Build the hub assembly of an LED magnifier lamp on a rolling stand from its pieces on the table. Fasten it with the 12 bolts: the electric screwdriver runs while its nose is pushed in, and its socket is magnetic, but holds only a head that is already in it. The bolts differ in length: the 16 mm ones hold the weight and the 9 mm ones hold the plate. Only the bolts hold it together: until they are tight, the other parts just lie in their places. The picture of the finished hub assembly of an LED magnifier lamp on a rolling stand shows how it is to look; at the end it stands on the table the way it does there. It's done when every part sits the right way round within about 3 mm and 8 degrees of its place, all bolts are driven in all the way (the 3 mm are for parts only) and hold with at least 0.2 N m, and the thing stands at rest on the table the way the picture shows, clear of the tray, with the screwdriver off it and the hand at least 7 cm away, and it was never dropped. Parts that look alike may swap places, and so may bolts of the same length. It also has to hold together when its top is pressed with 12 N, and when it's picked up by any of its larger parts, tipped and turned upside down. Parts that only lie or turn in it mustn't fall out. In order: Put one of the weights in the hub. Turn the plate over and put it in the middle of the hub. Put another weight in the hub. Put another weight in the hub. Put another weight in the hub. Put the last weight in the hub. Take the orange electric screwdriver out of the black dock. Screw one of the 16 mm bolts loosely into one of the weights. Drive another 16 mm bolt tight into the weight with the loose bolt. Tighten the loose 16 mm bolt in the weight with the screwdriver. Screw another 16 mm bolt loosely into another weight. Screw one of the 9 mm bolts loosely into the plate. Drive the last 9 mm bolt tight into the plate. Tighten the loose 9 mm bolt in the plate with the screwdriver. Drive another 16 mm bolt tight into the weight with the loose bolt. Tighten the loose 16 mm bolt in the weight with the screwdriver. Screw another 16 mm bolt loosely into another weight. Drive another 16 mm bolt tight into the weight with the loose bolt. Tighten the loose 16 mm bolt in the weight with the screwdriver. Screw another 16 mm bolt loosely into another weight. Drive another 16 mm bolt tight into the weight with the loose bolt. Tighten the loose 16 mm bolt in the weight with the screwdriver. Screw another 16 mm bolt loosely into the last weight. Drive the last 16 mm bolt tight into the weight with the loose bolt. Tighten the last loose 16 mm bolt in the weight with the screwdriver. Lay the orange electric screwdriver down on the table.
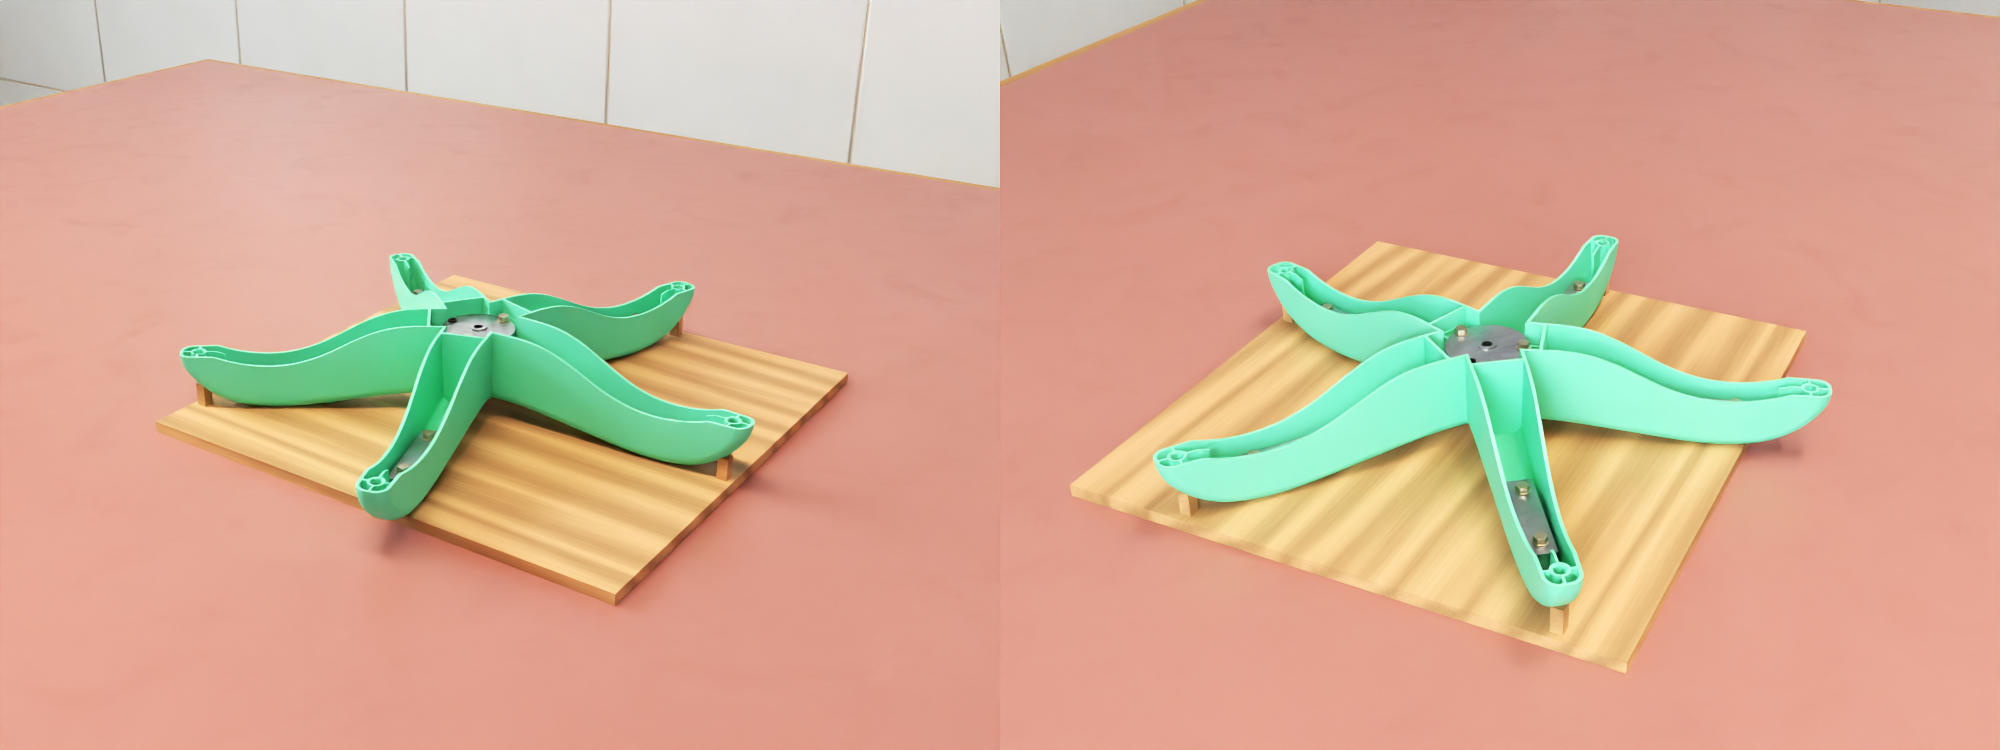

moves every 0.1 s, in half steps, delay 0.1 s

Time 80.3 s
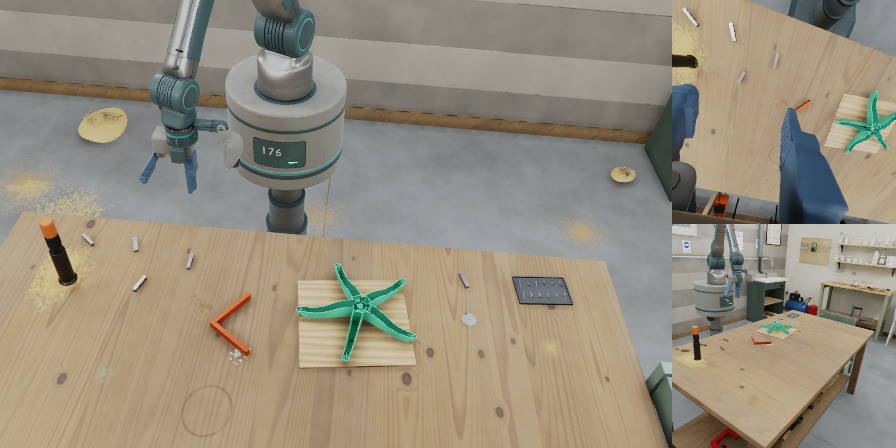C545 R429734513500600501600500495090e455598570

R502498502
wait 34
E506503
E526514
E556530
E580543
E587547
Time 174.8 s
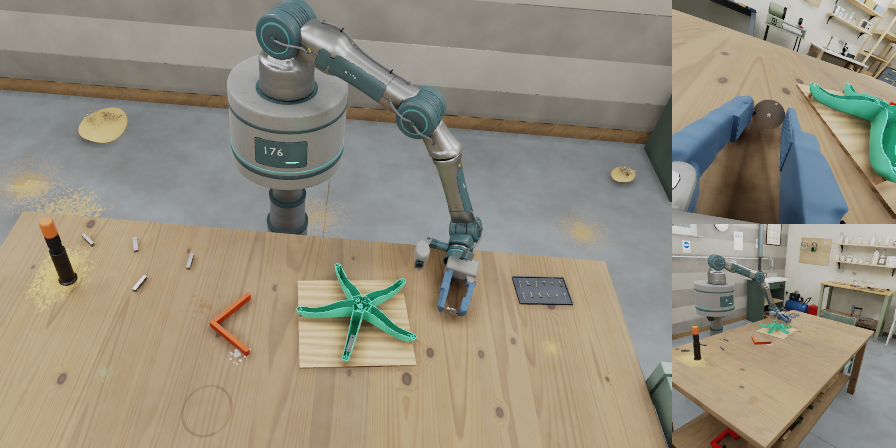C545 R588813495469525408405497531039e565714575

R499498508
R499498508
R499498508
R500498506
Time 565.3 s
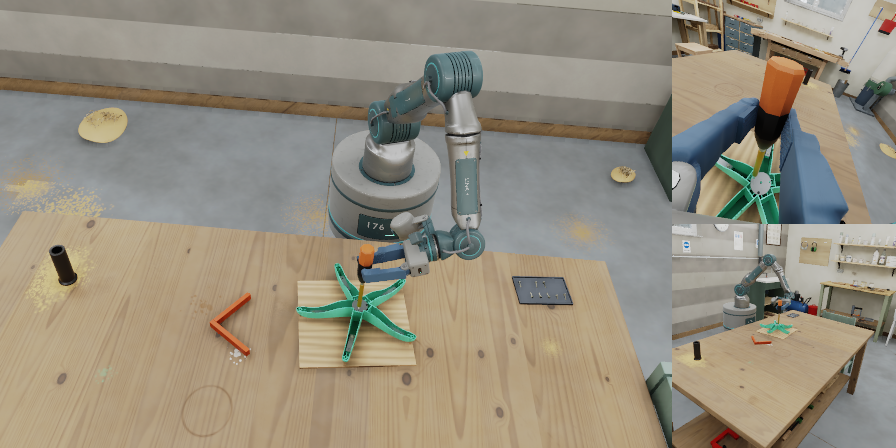C545 R529766490404524488488500599031e575673551

R498504502
hold
R500500504
R500500504
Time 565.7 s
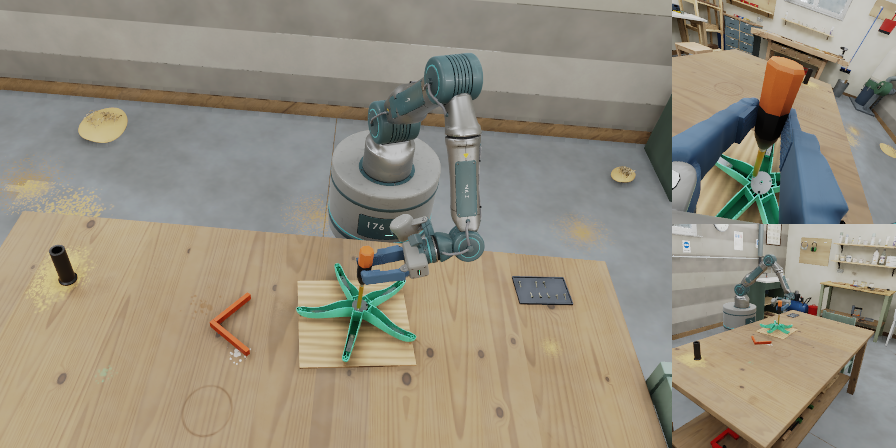C545 R529767490404524488488500599031e575674550

R500500502
hold
R498498502
R500498502
R500498502
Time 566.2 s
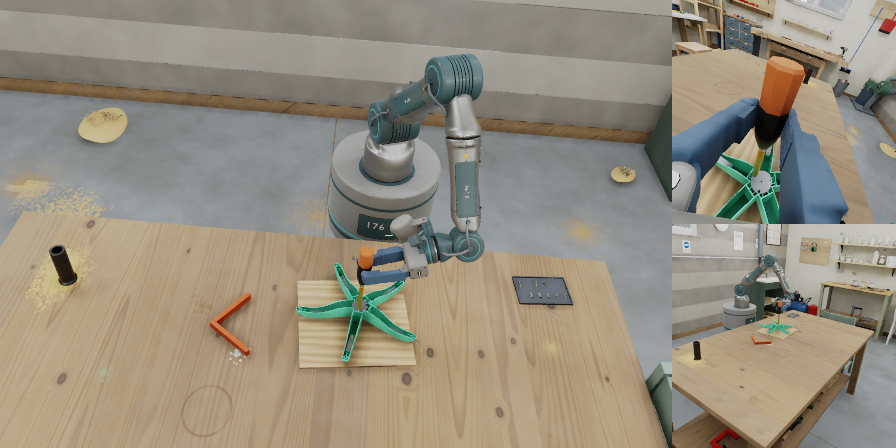C545 R529768490404524488488500599031e575674550

R500500502
R500500502
R500500502
R500500502
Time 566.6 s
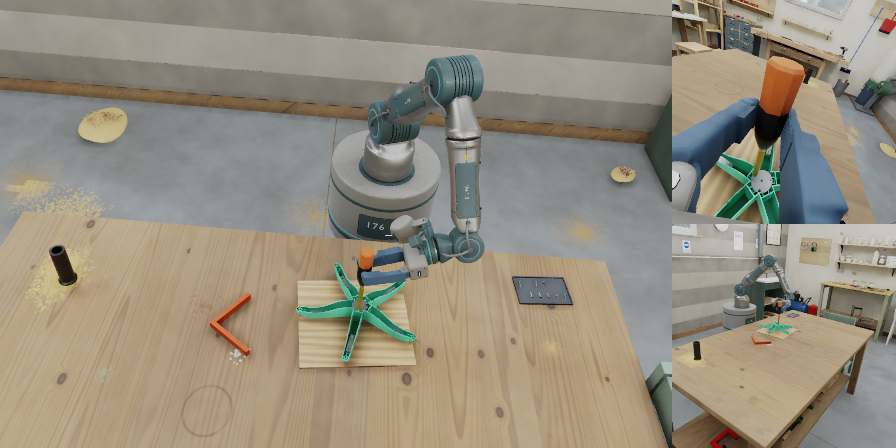C545 R529769490404524488488500599031e575674549

hold
R500500502
hold
R498500502
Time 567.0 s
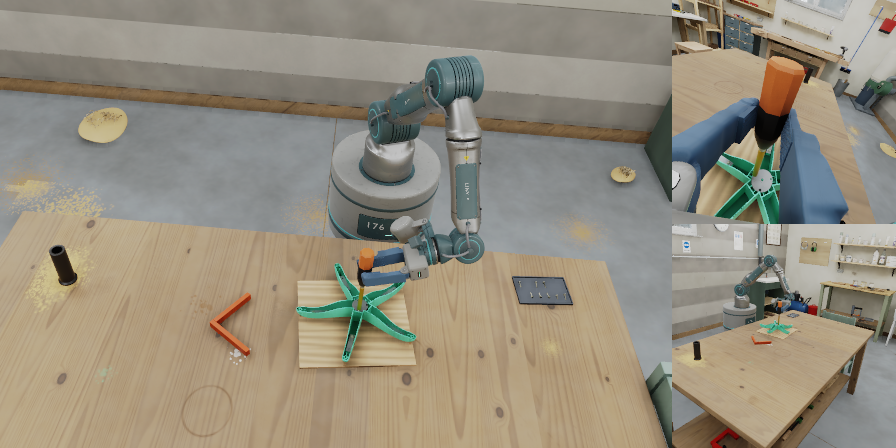C545 R529769490404524488488500599031e575675549

hold
hold
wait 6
R500498502
hold
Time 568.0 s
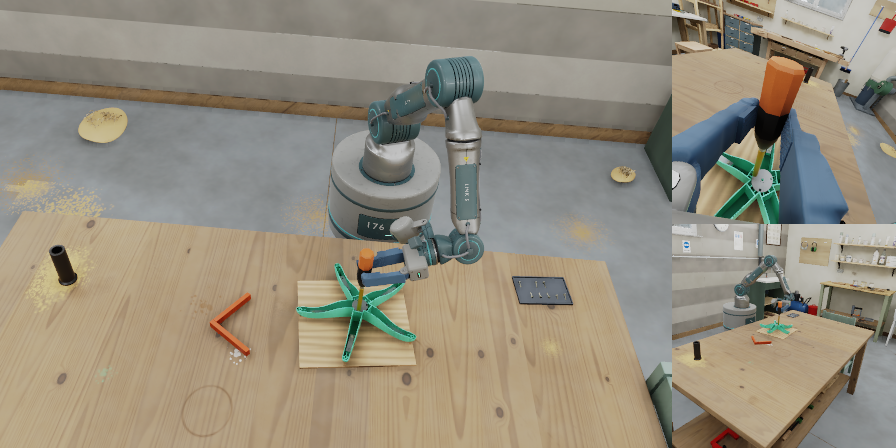C545 R529769490404524488488500599031e575675549

R500500502
hold
R500502502
hold
hold
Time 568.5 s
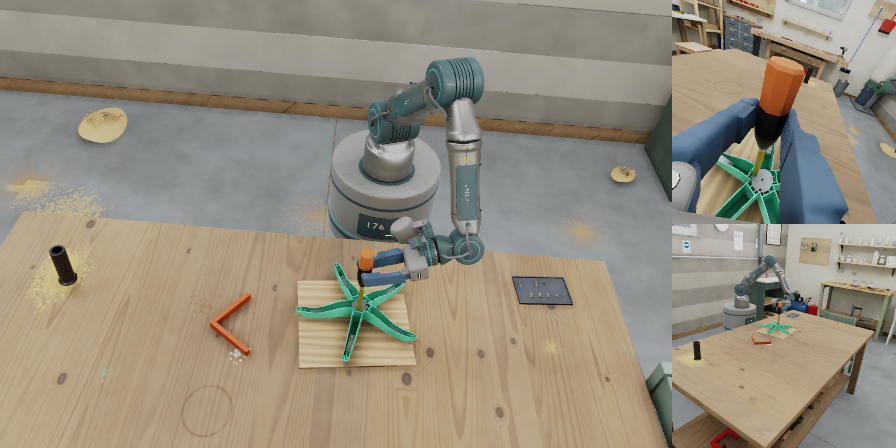C545 R529770490404524488488501599031e576675548

hold
hold
hold
hold
R498502502
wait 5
R498502502
hold
hold
hold
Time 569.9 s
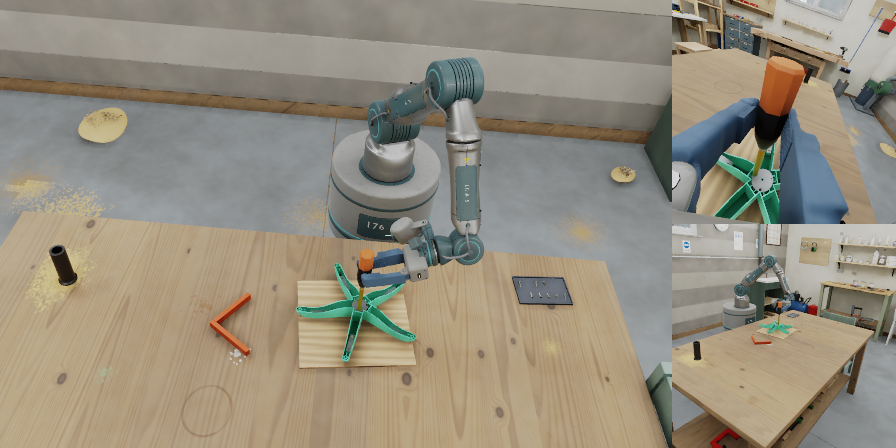C545 R529770490404524488488500599031e576676548

R500502504
hold
hold
R498502502
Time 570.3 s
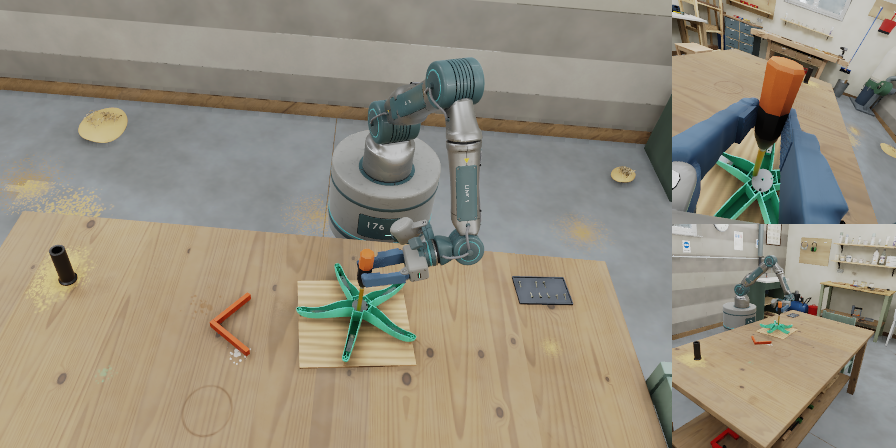C545 R529770490404524488488501599031e576676548

hold
hold
hold
hold
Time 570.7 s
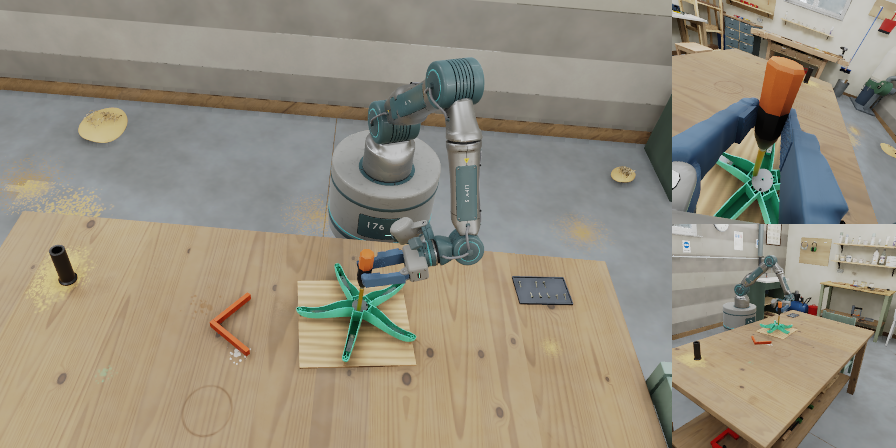C545 R529770490404524488488501599031e576676548

hold
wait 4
R498500502
R502498504498500502500
R511500511491500509500
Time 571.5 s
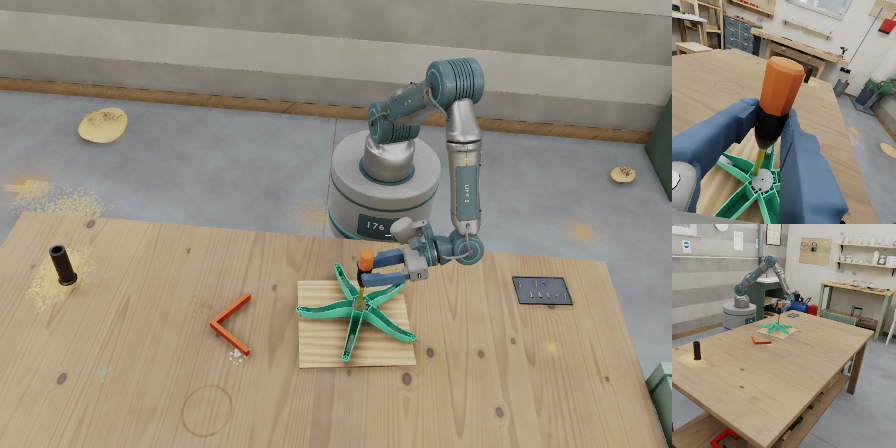C545 R529770490404524488488501599031e576676548

R520502520484498516500
R524504524480498523500
R525504527479500523500
R525506525481502523500
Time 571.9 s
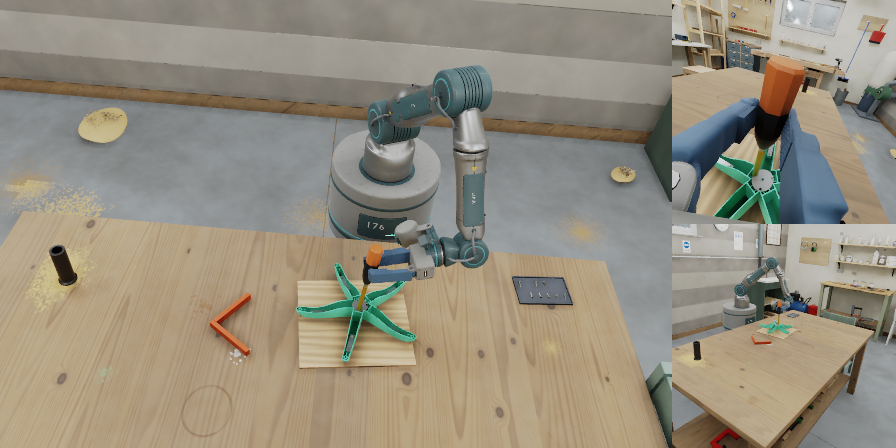C545 R534770494402510485486510599031e580679546

R521508522482502520500
R518508519483500518500
R513504515487500512500
R506500509
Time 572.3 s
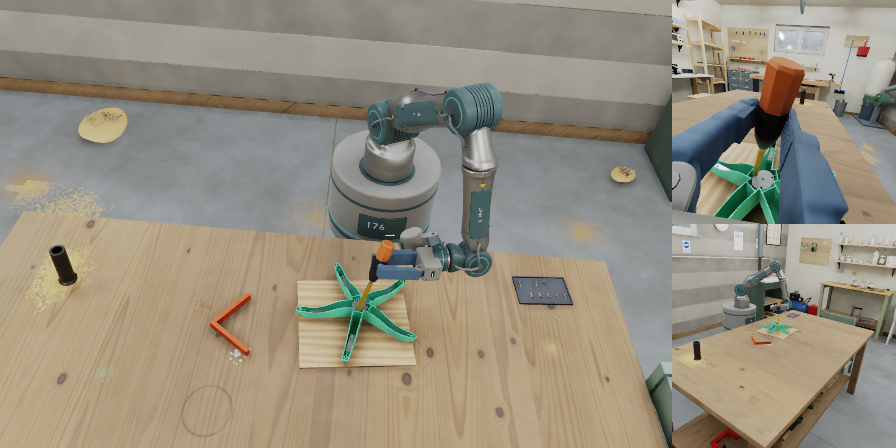C545 R538772498401494485484520597031e587687541

R500494504
R499486503
R500476504
R504468507
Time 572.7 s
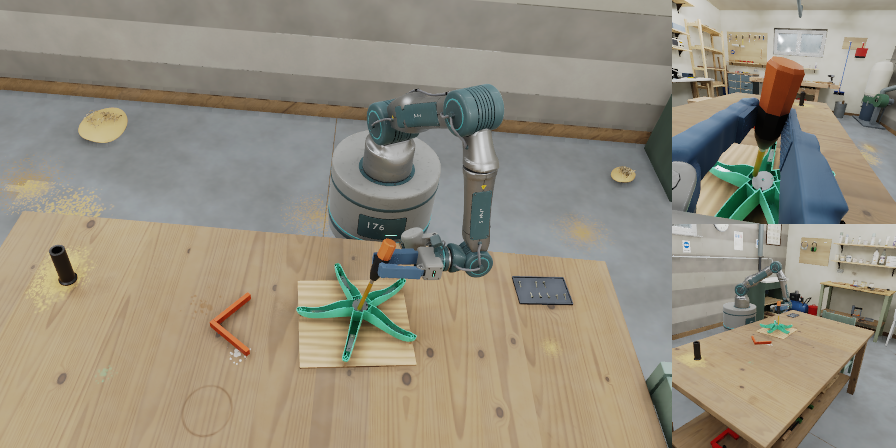C545 R539771498401493486484521597031e588688541

R503474505
hold
hold
R497496504
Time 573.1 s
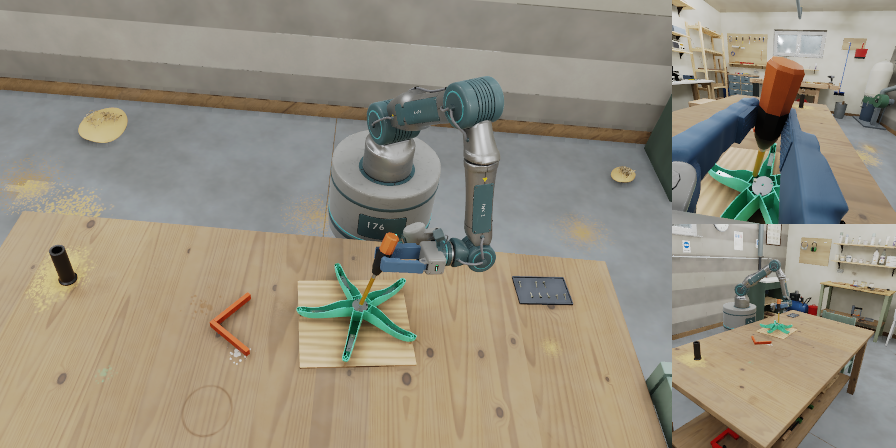C545 R540767499401493485484521596031e588685544

hold
hold
hold
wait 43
R504490507497502495500
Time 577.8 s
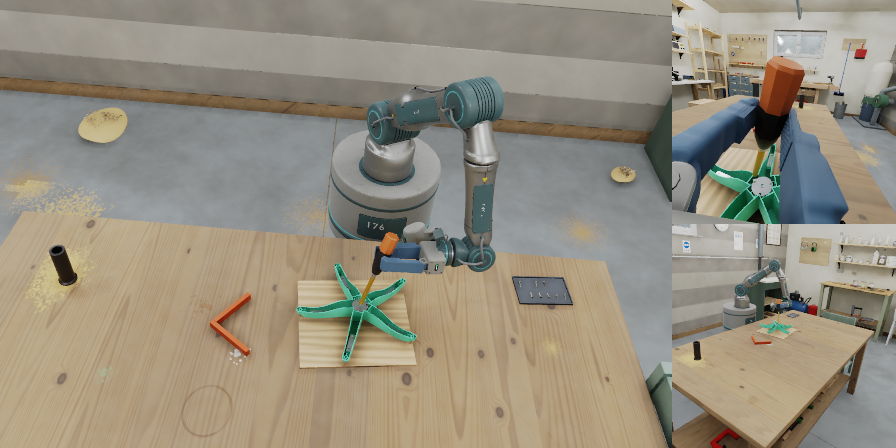C545 R540767499401493486484521596031e588685544

R512482514494504488500
R519486524490506480500
R525498530486508473500
R529506532486510469500
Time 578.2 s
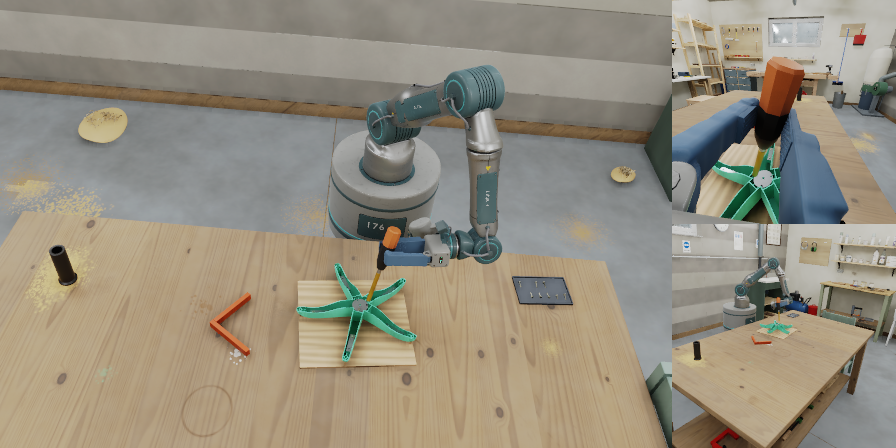C545 R542765501401500488488526596031e588680548

R532508533486512467500
R533512534486512467500
R535514533486512467500
R535514535485514467500
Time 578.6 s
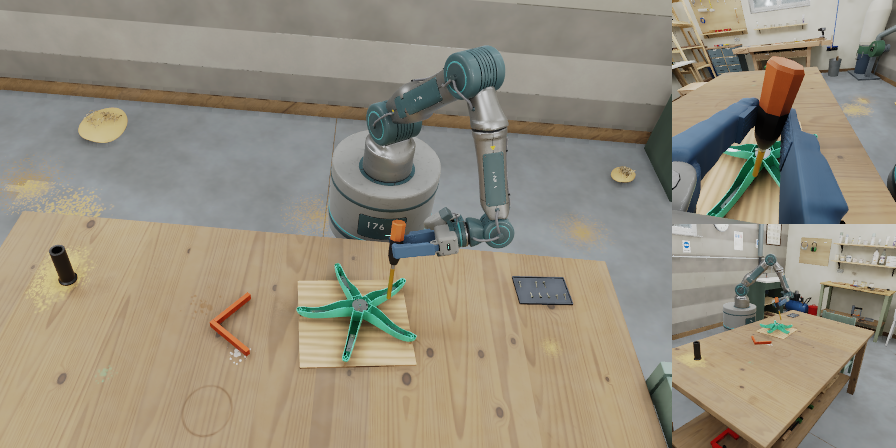C545 R550768509403524495505538593031e587673556

R538516536485514467500
R539518537486514466500
R541520538488516467500
R543520536488516467500
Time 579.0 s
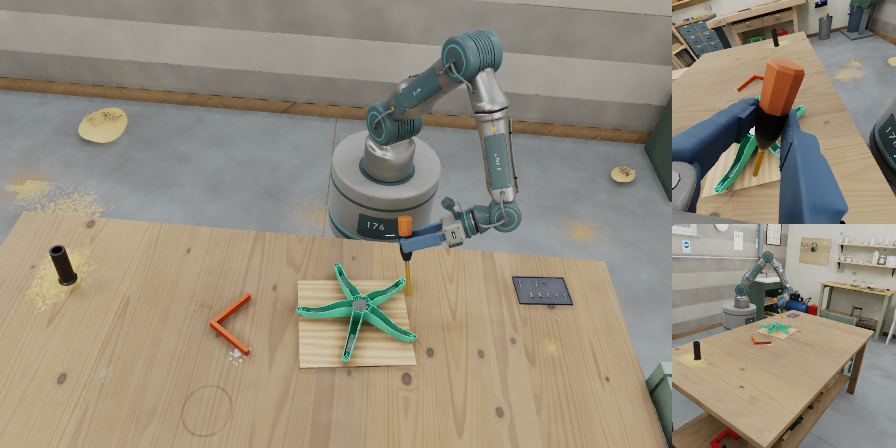C545 R557771515410543500521543588031e586667564

R547522536489518466500
R550524535488518467500
R554526535490518467500
R559526535490518467500
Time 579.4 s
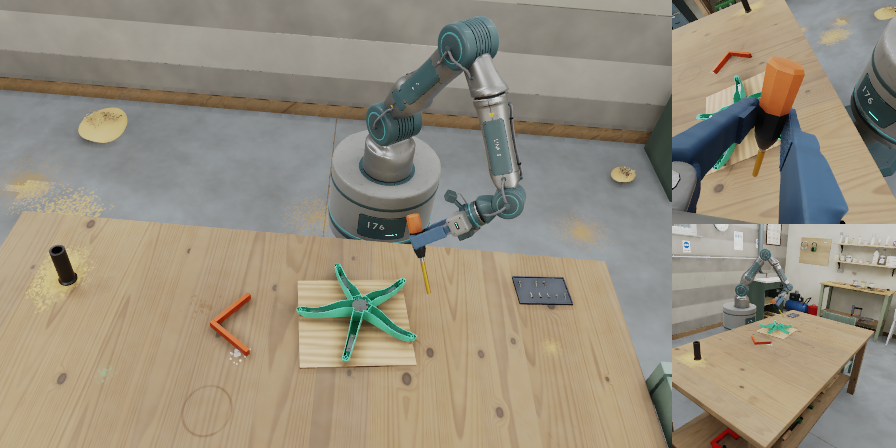C545 R568777523425565506543542579031e584663570

R562524537490520469500
R564522537491520468500
R567522536491520467500
R570522535492522469500
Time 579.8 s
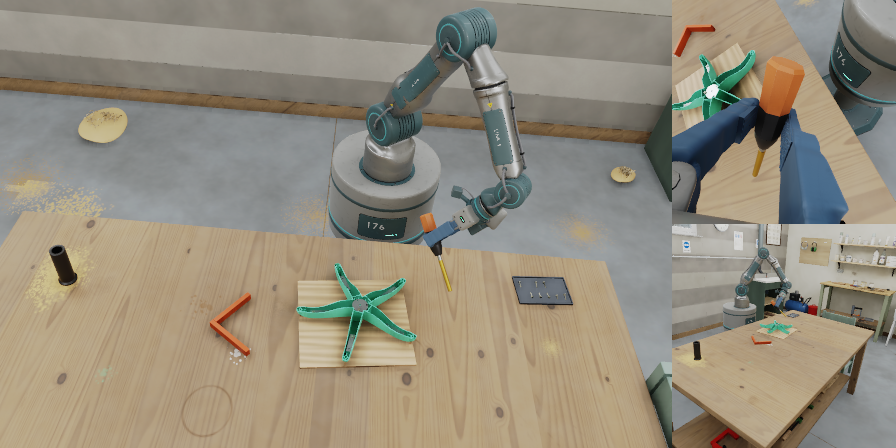C545 R580782529439579510560537571031e583660575

R576522534494522469500
R580522534494524468500
R583522535494524469500
R586522535495524471500
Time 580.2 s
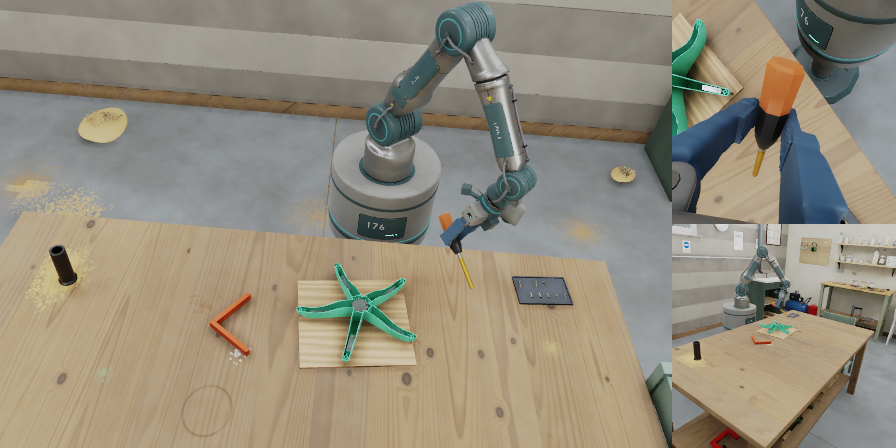C545 R598788537463592513579524556031e583658579

R593522535496524471500
R596518535495526471500
R597516532495526472500
R598516531495526473500
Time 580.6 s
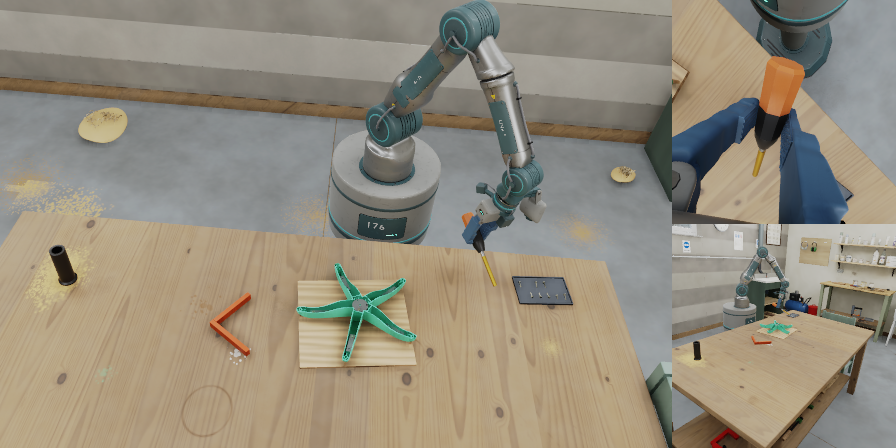C545 R617793544484598515591509541031e585658581

R599516532497524472500
R602512530497524473500
R602510528497526476500
R603510525498526477500
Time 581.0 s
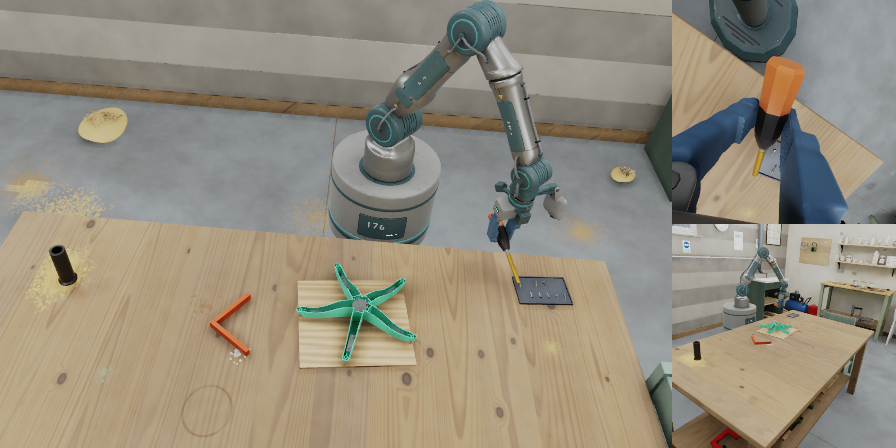C545 R638797550504599513597493524031e590659582

R603508525498526477500
R598506524499524480500
R592504524498522480500
R581504521499520482500
